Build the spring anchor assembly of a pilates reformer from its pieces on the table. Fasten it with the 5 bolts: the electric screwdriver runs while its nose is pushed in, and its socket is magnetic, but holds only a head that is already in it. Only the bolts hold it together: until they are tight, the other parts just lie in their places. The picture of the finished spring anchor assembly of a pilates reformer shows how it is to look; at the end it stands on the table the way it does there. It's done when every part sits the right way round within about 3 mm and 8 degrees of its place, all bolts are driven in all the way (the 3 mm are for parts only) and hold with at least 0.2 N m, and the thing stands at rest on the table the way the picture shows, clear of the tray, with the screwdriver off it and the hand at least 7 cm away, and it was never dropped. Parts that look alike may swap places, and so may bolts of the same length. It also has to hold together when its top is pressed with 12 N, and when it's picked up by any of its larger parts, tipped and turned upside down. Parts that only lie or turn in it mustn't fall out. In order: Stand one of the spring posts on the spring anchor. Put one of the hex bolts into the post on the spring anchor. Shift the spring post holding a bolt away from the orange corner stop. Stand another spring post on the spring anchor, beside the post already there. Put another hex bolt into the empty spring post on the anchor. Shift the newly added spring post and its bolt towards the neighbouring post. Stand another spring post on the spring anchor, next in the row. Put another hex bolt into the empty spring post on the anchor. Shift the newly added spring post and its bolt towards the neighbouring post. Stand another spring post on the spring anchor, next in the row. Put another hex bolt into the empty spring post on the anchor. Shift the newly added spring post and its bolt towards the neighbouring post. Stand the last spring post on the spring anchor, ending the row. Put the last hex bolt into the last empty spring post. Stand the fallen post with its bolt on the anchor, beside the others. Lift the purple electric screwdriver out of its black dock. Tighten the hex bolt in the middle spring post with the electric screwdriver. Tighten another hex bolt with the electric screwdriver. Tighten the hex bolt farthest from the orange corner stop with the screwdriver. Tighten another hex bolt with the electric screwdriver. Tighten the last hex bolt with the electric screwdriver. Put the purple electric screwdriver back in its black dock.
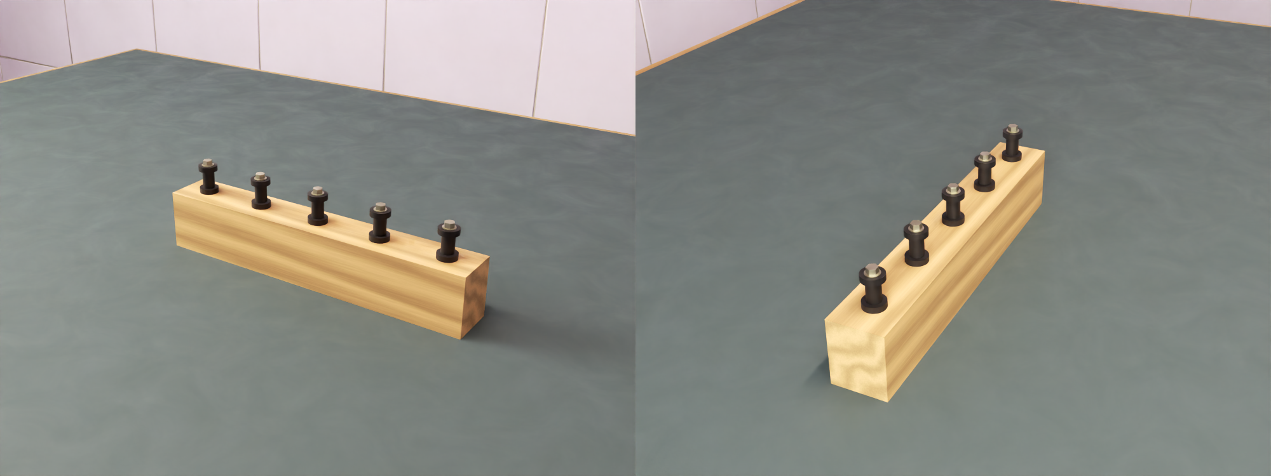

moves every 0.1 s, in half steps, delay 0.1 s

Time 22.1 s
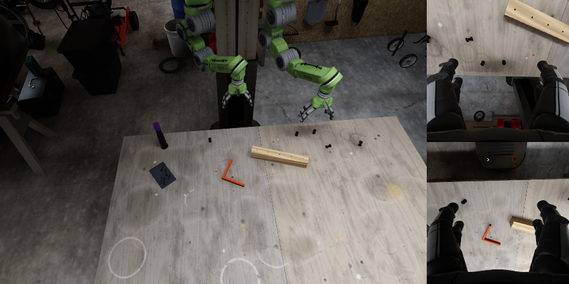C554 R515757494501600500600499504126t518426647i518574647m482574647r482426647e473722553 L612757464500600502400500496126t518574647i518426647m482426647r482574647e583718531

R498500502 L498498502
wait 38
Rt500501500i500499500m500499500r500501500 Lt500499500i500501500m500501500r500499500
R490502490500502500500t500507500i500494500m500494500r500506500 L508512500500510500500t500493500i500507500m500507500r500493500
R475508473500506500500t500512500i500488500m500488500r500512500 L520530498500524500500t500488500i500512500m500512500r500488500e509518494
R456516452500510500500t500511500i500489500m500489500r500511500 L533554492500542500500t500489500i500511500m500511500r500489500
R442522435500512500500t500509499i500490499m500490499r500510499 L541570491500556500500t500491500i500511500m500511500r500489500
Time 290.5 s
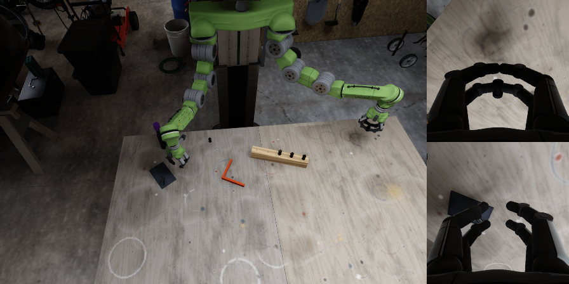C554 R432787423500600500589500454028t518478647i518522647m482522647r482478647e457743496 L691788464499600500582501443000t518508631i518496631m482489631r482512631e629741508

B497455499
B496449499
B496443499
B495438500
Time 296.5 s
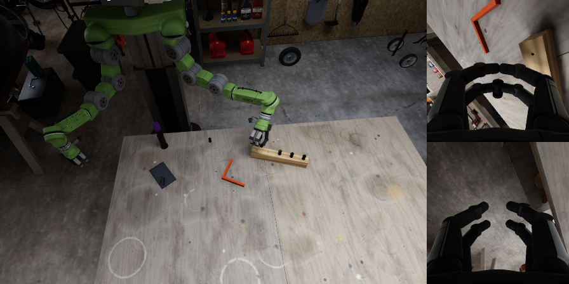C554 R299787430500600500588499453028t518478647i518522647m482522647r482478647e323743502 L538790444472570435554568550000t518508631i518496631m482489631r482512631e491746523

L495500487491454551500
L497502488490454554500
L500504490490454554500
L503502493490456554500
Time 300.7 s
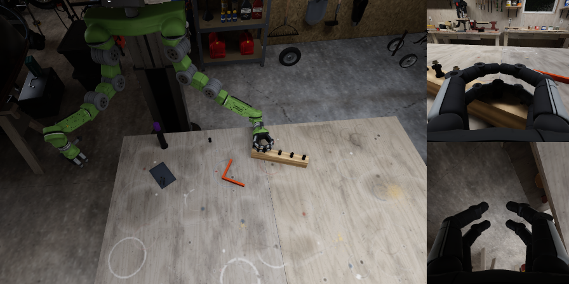C554 R299787431500600500588499453028t518478647i518522647m482522647r482478647e323744502 L549799444510502401401499489000t518508631i518496631m482489631r482512631e482764535

Lt500509501i500488500m500494500r500505500
Lt500508500i500488500m500494500r500505500
Lm500495500
Lm500498500
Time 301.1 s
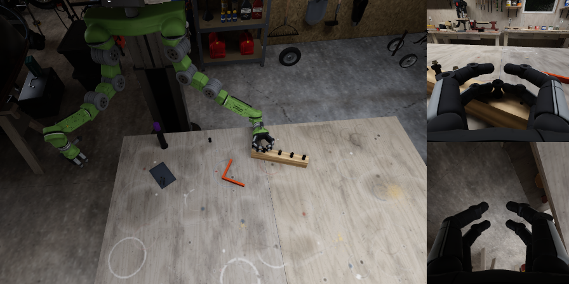C554 R299787430500600500588499453028t518478647i518522647m482522647r482478647e323744502 L549799444510502401401499489015t518517631i518485631m482484631r482516631e482764535

hold
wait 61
L498496511
L495488530
L494474536t500503500i500496500m500496500r500504500
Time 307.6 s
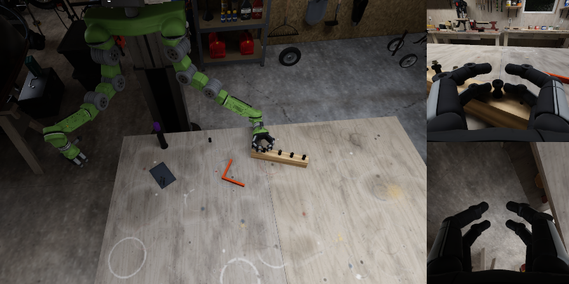C554 R299787430500600500588499453028t518478647i518522647m482522647r482478647e323744502 L549799444511502401401499489019t518518630i518483631m482483631r482517631e482764535

L496452517
L490446484500504498500m500497500r500503500
L467470446504514491500
L444496427506524482500
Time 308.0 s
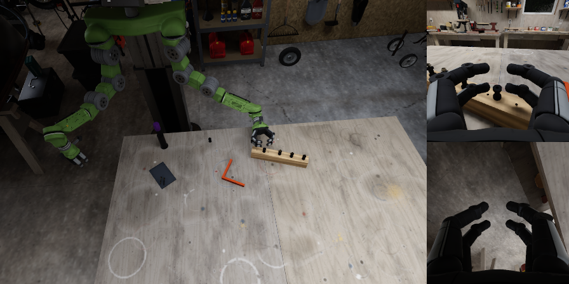C554 R298787431500600500588499453028t518478647i518522647m482522647r482478647e323744502 L548791447510502401400500490025t518520630i518479631m482479631r482521631e478763538

L428504426509530477500
L418504437509534475500
L411502442508536473500
L409504445506536474500
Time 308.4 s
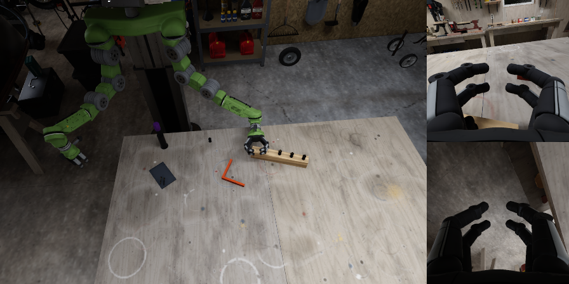C554 R299788430500600500588500453028t518478647i518522647m482522647r482478647e323744502 L534792433491508401401514510025t518521630i518479631m482479631r482521631e478762532

L406506446508538473500
L403506450508538472500
L400504455506538472500e494482463
L399506461506540472500
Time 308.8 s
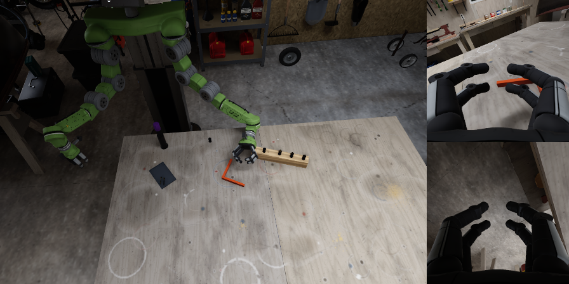C554 R298787430500600500588499453028t518478647i518522647m482522647r482478647e323744502 L515794422468517407412531536026t518521630i518479631m482479631r482521631e478760525

L400502465505540470500
L401504469505542470500
L397502472504542470500
L394502477503544469500
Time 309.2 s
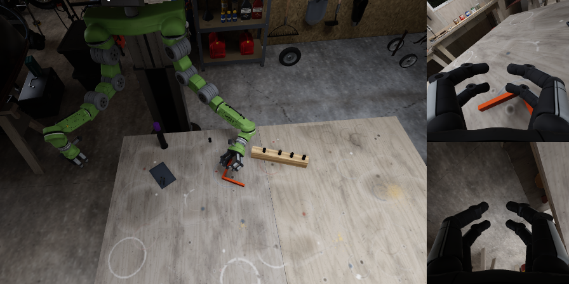C554 R298788430500600500588499453028t518478647i518522647m482522647r482478647e323743502 L494796415448529419434546559026t518521630i518479631m482479631r482521631e475757518

L393502479503546467500
L394502483501548467500
L393506488501550467500
L394508493500552463500
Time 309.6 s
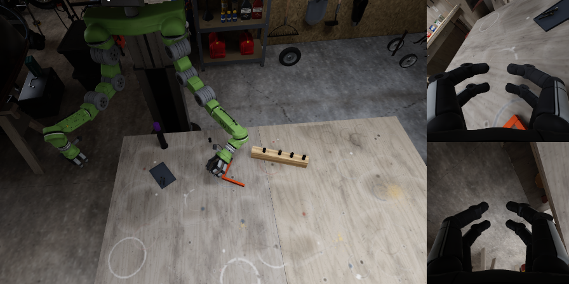C554 R298788430500600500588499453028t518478647i518522647m482522647r482478647e323743502 L472798411434544439467556576026t518521630i518479631m482479631r482521631e471754510

L393508498499554461500
L394508504499556461500
L395506507497558460500
L398508511497560460500
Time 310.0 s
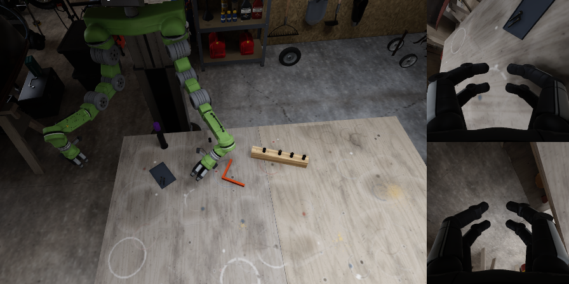C554 R298788430500600500588499453028t518478647i518522647m482522647r482478647e323743502 L451801411430562465513559579026t518521630i518479631m482479631r482521631e464750501

L403508514497560460500
L409506515495558458500
L416508517493558459500
L420508516493558459500
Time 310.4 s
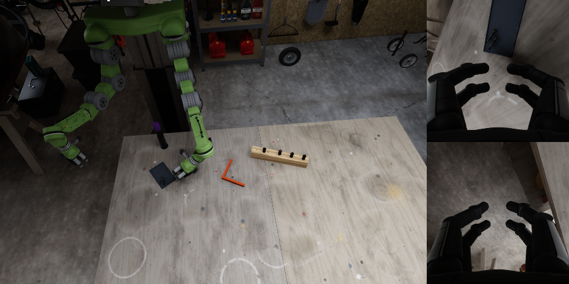C554 R298788430500600500588499453028t518478647i518522647m482522647r482478647e323743502 L432803414442581491560551562026t518521630i518479631m482479631r482521631e452746493

L423508515495558458500
L428508516493556461500
L434510515492552463500
L448516514493544469500
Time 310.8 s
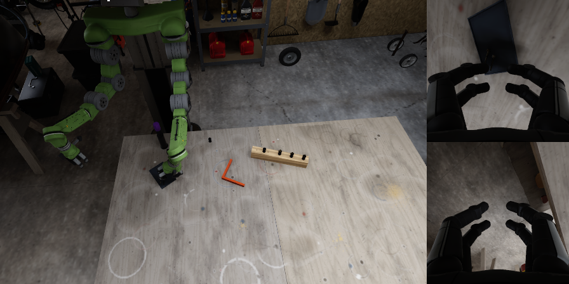C554 R298788430500600500588499453028t518478647i518522647m482522647r482478647e323743503 L417805416467594506591530528026t518521630i518479631m482479631r482521631e438744489

L465524510495530479500
L483524506495516489500
L495514503
L501504504
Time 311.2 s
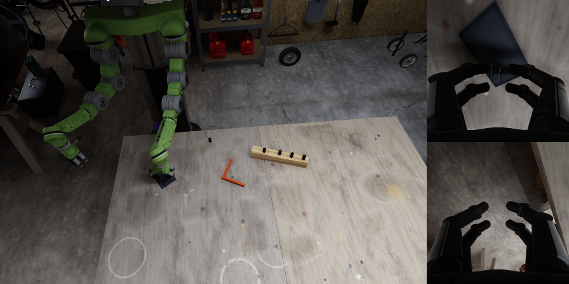C554 R298788430501600500588499453028t518478647i518522647m482522647r482478647e323743503 L410810418485599508599515504026t518521630i518479631m482479631r482521631e430745488

hold
hold
hold
L502498502
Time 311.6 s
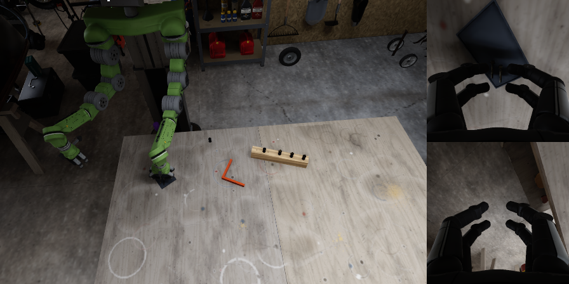C554 R298788430501600500588499453028t518478647i518522647m482522647r482478647e323743503 L410810418485599507599515504026t518521630i518479631m482479631r482521631e429746489

hold
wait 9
L502508508t500494500i500505500m500505500r500495500
L499526515
L500538518500498500500i500505500m500505500r500495500
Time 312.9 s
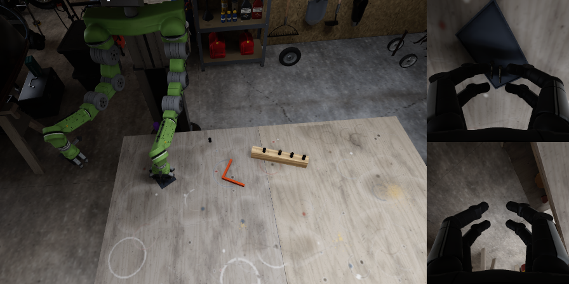C554 R298788430501600500588499453028t518478647i518522647m482522647r482478647e323743502 L410812418485599507599515504021t518518630i518481631m482481631r482519631e430746489

L500540516t500502500i500501500m500501500r500499500
L500532510t500500499i500504498m500504498r500497498
L501524506t500497498i500507496m500507496r500493496
L501514504t500493497i500510495m500510495r500490495
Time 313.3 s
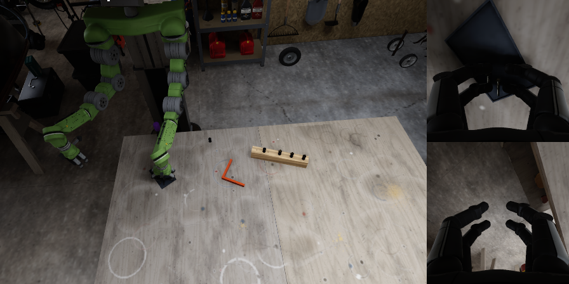C554 R298788430501600500588499453028t518478647i518522647m482522647r482478647e323743502 L410819421485599507599515505015t518516630i518485630m482485630r482515630e430750491

Li500508496m500508496r500491496
Lt500495498i500506498m500506498r500494498
Lt500503503i500494505m500494505r500506505
Lm500493505r500507505
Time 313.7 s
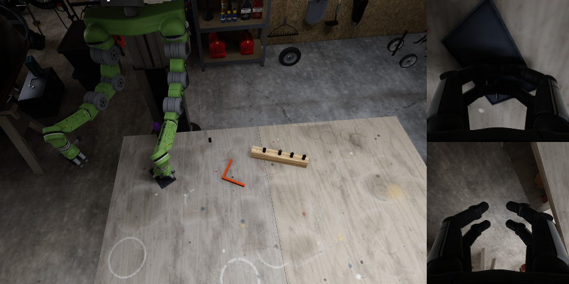C554 R298788430501600500588499453028t518478647i518522647m482522647r482478647e323743502 L410821421485599507599515505000t518509627i518494626m482493626r482507626e430751492

Li500493504
hold
hold
Lt500495500i500504500m500504500r500496500
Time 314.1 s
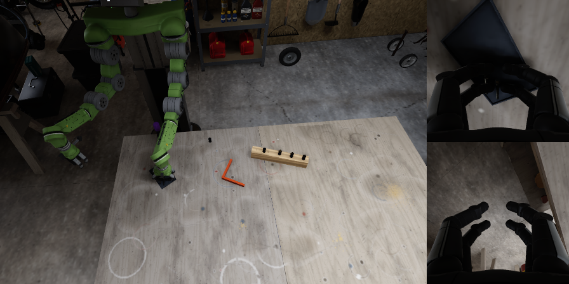C554 R298788430501600500588499453028t518478647i518522647m482522647r482478647e323743502 L410821421485599507599515505011t518513631i518487631m482487631r482513631e430751492

Lt500494500i500505500m500505500r500495500
Li500505500m500505500r500495500
Lt500496500i500505500m500505500r500495500
Lt500496500i500505500m500505500r500495500
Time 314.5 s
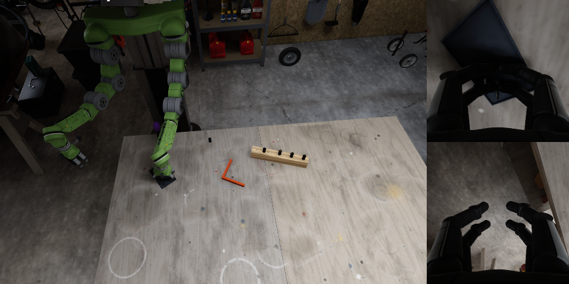C554 R298788430501600500588499453028t518478647i518522647m482522647r482478647e323743502 L410821421485599507599515505001t518508631i518491631m482491631r482509631e430751492

Lt500501499i500501499m500501499r500499499
Lt500500498i500503497m500504497r500496497
Lt500499498i500504496m500505496r500495496
hold
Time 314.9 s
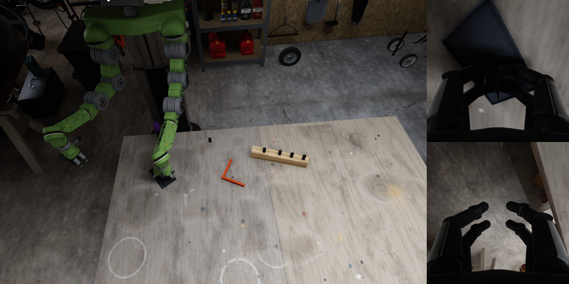C554 R298788430501600500588499453028t518478647i518522647m482522647r482478647e323743502 L410821421485599507599515505000t518507630i518494630m482492630r482508630e430751492

hold
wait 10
L502496502
L503488503
L501476504
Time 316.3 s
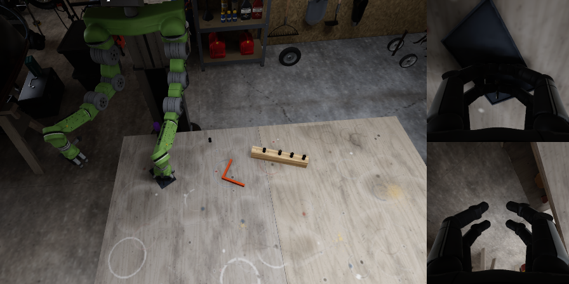C554 R298788430501600500588499453028t518478647i518522647m482522647r482478647e323743502 L410820421485599507599515505000t518507630i518494629m482492630r482508630e430751492

L499464504
L504452501502498500500
L517446502504490499500
L536446506508478500500
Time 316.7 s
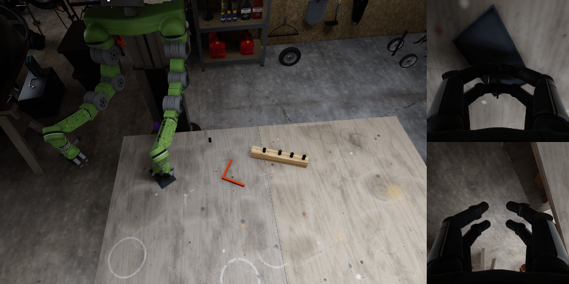C554 R298788430501600500588499453028t518478647i518522647m482522647r482478647e323743502 L410813421485599507599515506000t518507629i518494629m482492630r482508630e430749492

L562458511517462502500
L583470514523450503500
L600474516526440506500
L605476519527436508500e564476492
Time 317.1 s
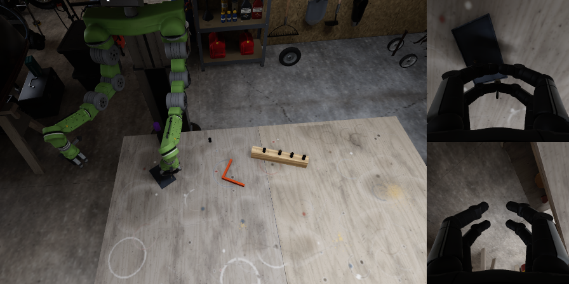C554 R298788430501600500588499453028t518478647i518522647m482522647r482478647e323743502 L423805423481597514592513536000t518507629i518494629m482492630r482508630e436743491

L605476519525434513500e569486495
L603478520524434515500e571494498
L604476517522434517500e575496504
L604478517519434520500e576500509
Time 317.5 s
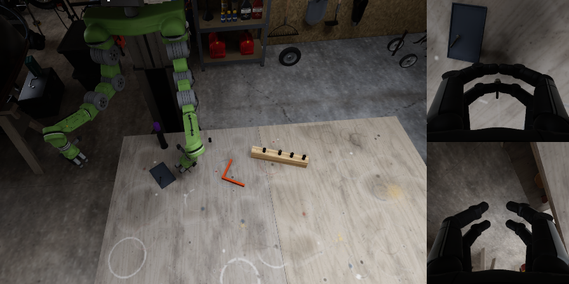C554 R298788430501600500588499453028t518478647i518522647m482522647r482478647e323743502 L443800427464592517564511576000t518507630i518494629m482492630r482508630e449739491

L602478518517434521500
L601476520514434524500e572502527
L601476522510436524500
L604478524506436525500e565510543
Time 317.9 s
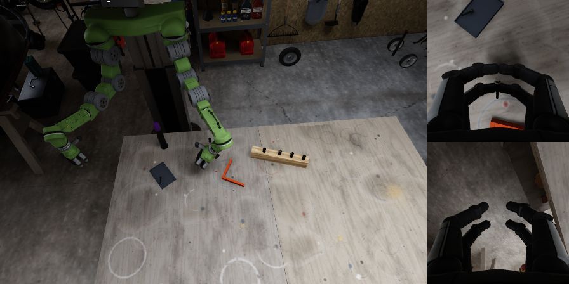C554 R298788430501600500588499453028t518478647i518522647m482522647r482478647e323744502 L463795430445583505521508598000t518507630i518494629m482492630r482507630e464739495

L603476522504434526500e558518548
L601478522500434527500
L599478523498434527500
L597476521494434526500e533526562
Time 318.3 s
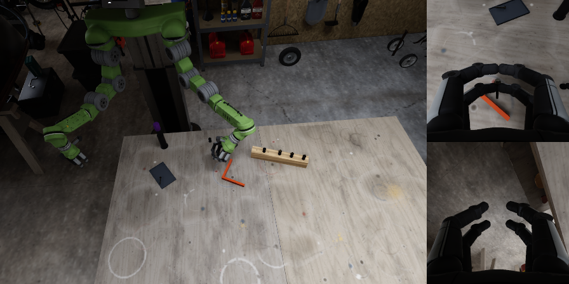C554 R299787430501600500588499453028t518478647i518522647m482522647r482478647e323744502 L483790434434572477473506596000t518507630i518494629m482492630r482507630e476742505

Re500494498 L595476521489434525500
L594476524487434523500
L595478528484434522500
L596486534482436520500
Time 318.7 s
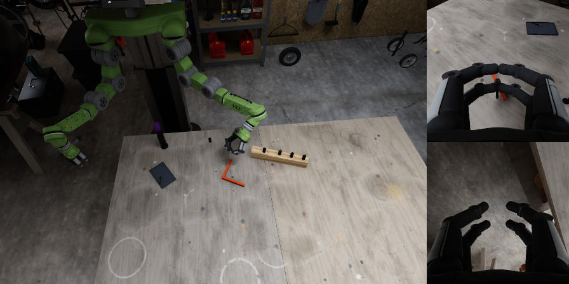C554 R299787430500600500588499453028t518478647i518522647m482522647r482478647e323743502 L503785436442558443431503573000t518507630i518494629m482492630r482507630e481747519

L598490535481438517500e487546560
L599494537481438515500
L598496535478440511500
L596496534477442507500
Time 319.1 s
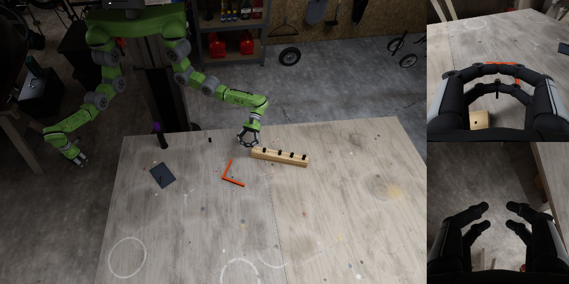C554 R299788431500600500588499453028t518478647i518522647m482522647r482478647e323744502 L524783442468542415407500536000t518507630i518494629m482492630r482507630e479756531

L589502531479446505500
L573510524482454504500
L547520516488468503500
L522524507494484499500
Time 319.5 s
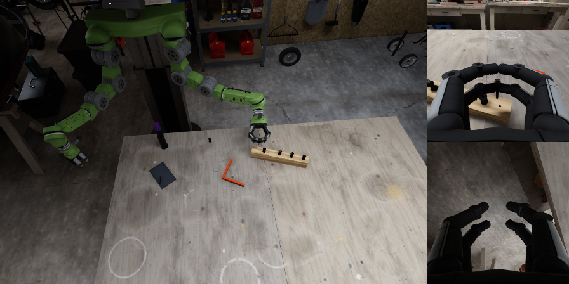C554 R298787431500600500588499453028t518478647i518522647m482522647r482478647e323744502 L542783447498529404400498502000t518507630i518494629m482492630r482507630e475762538

L507518503498494498500
hold
hold
hold
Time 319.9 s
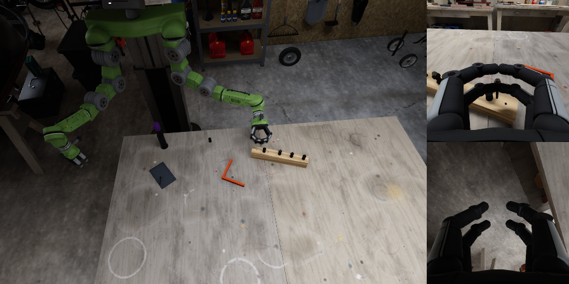C554 R299787430500600500588499453028t518478647i518522647m482522647r482478647e323744502 L544787447502528404400499497000t518507630i518494629m482492630r482507630e474764539

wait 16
L500498500
L509496494
L518496490
L522498487
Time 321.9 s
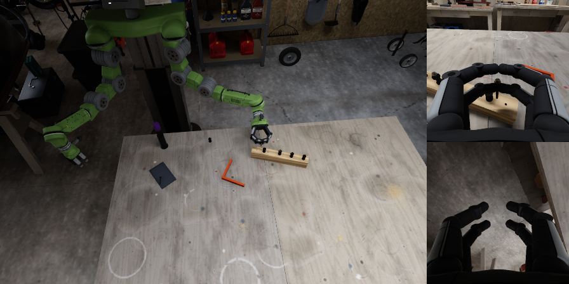C554 R298787431500600500588499453028t518478647i518522647m482522647r482478647e323744502 L545786446502528404400499498000t518507630i518494629m482492630r482507630e475764538

L518502488
L510504491
L503504495
L500502500
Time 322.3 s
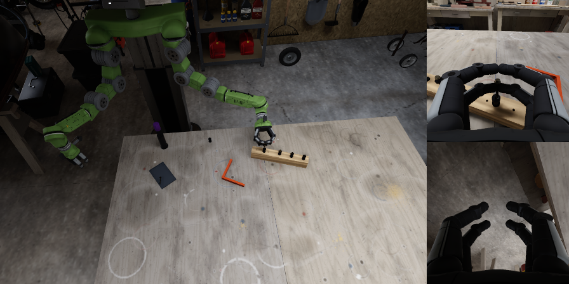C554 R299787430500600500588499453028t518478647i518522647m482522647r482478647e323744502 L549787444502528404400499498000t518507630i518494629m482492630r482507630e479762536

hold
hold
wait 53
L500498500
L500500498
